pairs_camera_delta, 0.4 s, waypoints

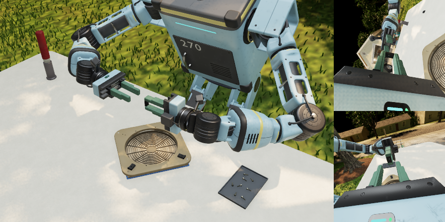R -113 -53 1077, 81 40 -44, -59 50 -63, 36. L -54 -24 1044, -81 -34 49, 3 80 60, 23. Base. Camera 837, -2 -80 -61

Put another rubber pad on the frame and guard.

R: position x=+0 y=+0 z=+0 rotation rx=+0.1 ry=+0.0 rz=+0.1 | L: position x=+0 y=+0 z=+0 rotation rx=+0.0 ry=+0.0 rz=+0.0 grip=-23 | base forward=+1 left=+33 turn_left=+0.0
